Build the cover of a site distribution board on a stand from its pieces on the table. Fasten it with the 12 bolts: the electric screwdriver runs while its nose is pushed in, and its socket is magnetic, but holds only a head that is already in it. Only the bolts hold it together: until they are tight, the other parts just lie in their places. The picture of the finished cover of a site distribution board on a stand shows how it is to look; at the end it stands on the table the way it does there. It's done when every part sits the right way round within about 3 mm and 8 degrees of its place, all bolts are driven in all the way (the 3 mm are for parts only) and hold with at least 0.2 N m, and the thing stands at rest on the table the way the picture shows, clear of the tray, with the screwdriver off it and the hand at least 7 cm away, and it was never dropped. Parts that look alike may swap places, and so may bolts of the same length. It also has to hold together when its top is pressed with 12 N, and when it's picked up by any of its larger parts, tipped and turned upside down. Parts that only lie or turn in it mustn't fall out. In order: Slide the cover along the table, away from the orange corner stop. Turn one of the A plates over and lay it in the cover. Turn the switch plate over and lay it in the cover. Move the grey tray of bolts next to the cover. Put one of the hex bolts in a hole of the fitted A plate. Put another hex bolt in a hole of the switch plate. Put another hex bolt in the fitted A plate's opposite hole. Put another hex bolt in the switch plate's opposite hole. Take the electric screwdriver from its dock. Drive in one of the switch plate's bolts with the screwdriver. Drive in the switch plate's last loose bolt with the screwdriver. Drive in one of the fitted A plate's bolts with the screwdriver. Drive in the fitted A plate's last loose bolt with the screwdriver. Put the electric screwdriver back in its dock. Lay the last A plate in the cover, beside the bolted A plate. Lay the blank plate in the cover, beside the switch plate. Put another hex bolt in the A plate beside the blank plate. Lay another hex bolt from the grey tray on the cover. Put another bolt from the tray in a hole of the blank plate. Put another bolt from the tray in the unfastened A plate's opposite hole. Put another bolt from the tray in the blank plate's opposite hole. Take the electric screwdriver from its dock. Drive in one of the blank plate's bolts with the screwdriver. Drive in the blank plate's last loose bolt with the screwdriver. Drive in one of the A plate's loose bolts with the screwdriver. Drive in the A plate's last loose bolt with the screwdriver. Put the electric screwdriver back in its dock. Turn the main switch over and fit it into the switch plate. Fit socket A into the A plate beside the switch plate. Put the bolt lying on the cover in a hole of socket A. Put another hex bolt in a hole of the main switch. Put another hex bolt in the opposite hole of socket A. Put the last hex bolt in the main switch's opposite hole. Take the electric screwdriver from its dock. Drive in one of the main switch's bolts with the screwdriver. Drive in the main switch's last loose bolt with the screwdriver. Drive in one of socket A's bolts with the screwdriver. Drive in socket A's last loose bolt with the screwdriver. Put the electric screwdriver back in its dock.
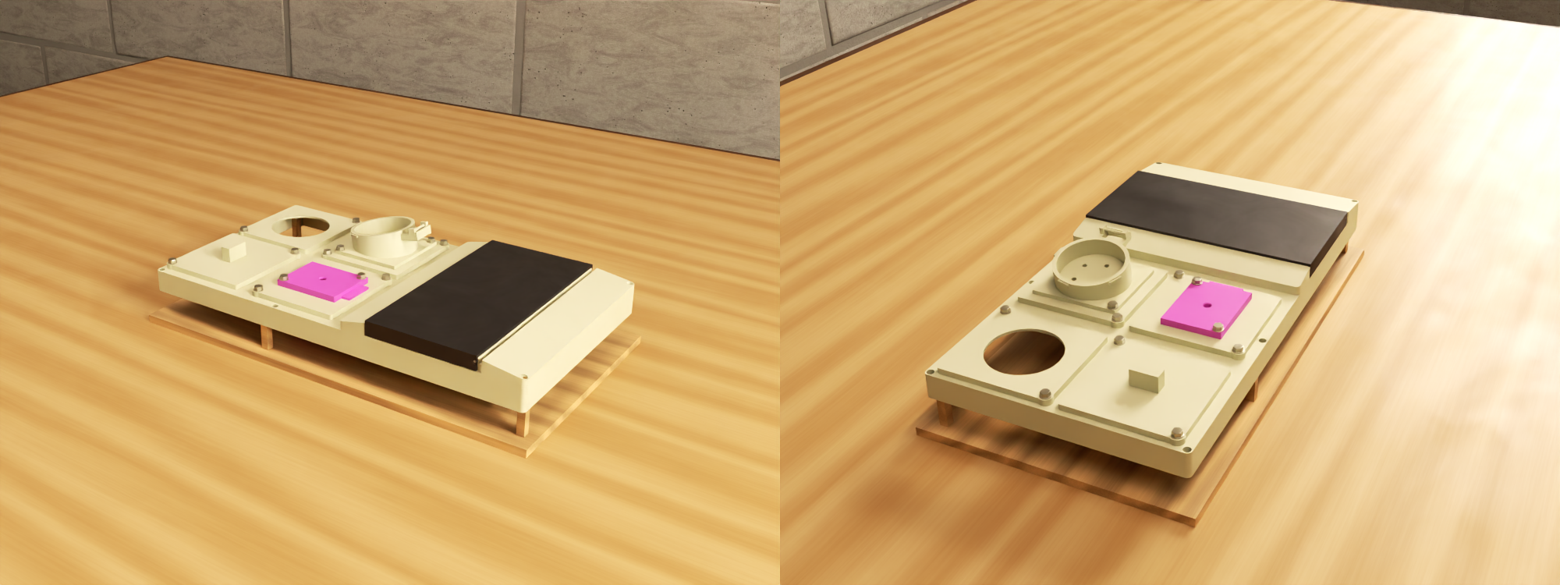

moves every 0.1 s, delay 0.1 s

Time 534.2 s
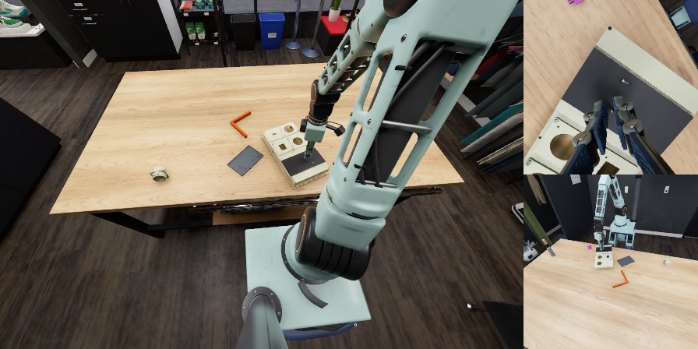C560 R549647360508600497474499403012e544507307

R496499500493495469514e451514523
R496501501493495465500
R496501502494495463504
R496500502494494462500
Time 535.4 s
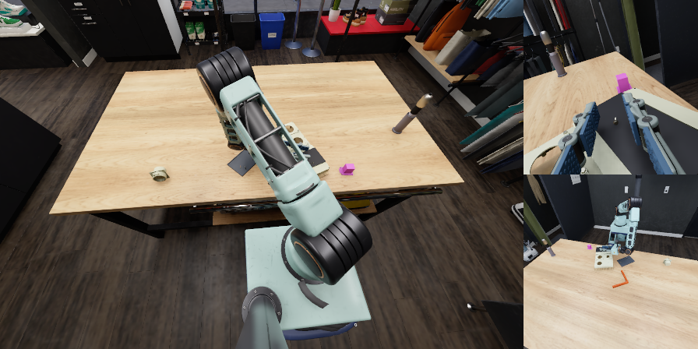C560 R546646361598520494494501400036e484551331

hold
hold
hold
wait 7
R499500500500500500490
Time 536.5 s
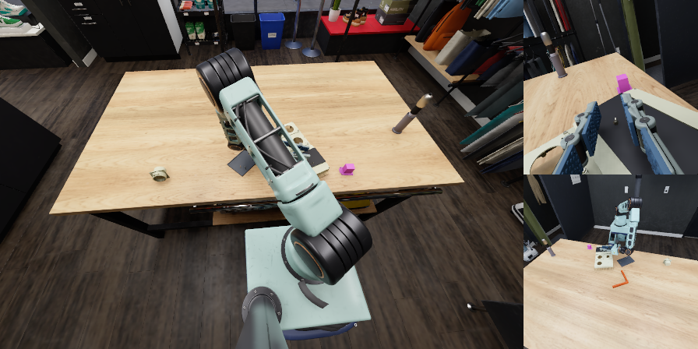C560 R546646361598520494494501400032e484551332

R499502500
R499504500500501500482
R499505500
R499504500500501500500
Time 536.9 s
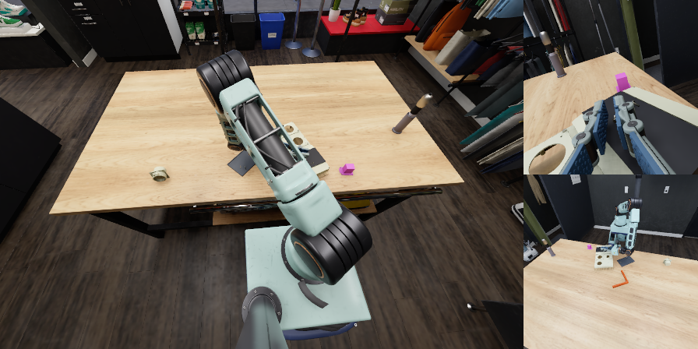C560 R545647361598520493493501400011e484552332

R499504500500501500500
R500503500
R500503500
R500504500
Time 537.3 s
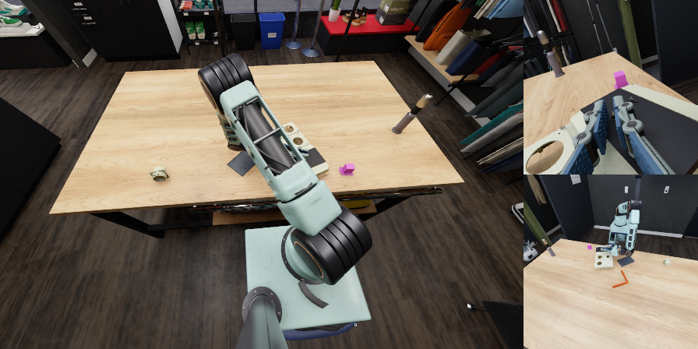C560 R545648360598519492492501400011e484554333

R500504500
R500503500
R500503500
R500500500
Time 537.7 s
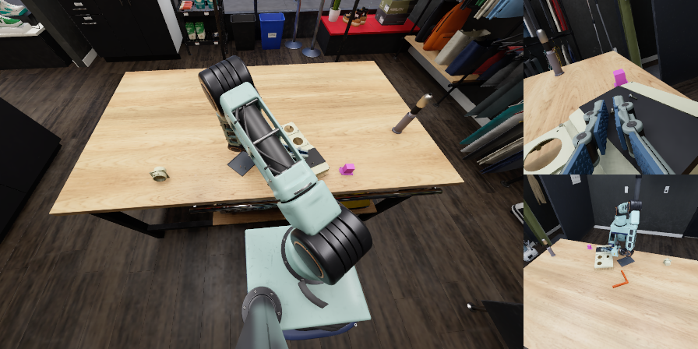C560 R545650361598519492492501400011e484555333

hold
hold
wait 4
R500500500500500500494
R500500500500500500494
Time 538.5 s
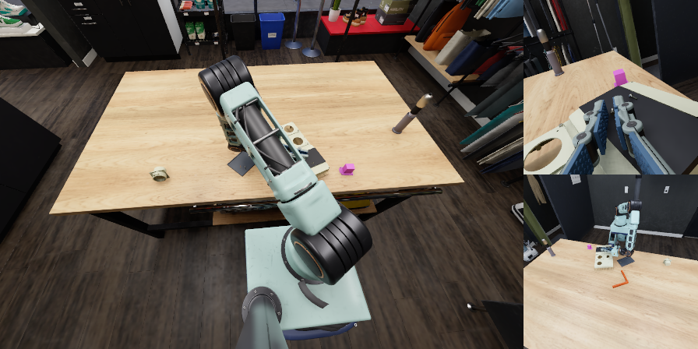C560 R545649360598519492492501400011e484555333

R500500500500500500491
hold
hold
hold
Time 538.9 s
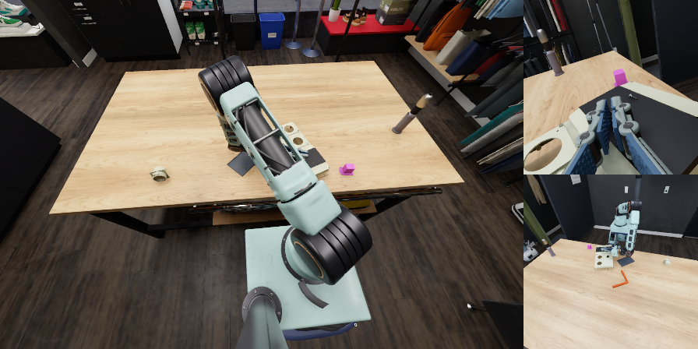C560 R545649360598519492492501400005e484555333

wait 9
R500498500
R500495501500500501500
R497490504500498504500
R492487508500495508500
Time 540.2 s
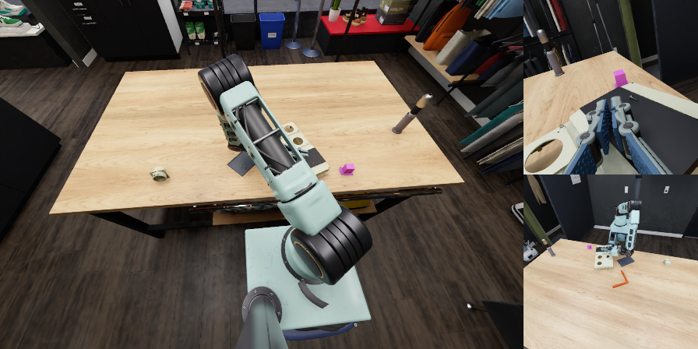C560 R545648361598520492492501400005e484554333

R484488516500490516500
R478493525499485524500
R474496531497482529500
R470497533495480532500
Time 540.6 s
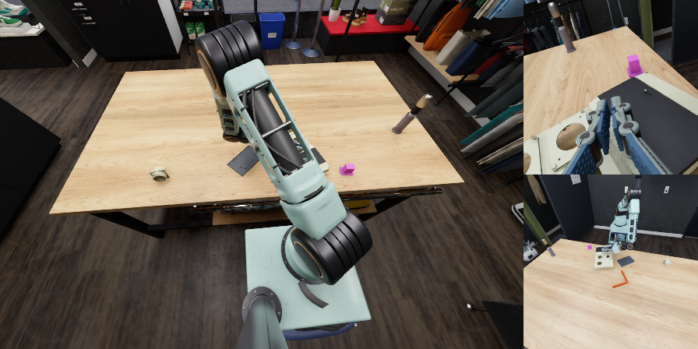C560 R540644366593537503503500400005e490537326

R469497533492480532500
R469497532490480532500
R470497532488480531500
R470495532486480530500
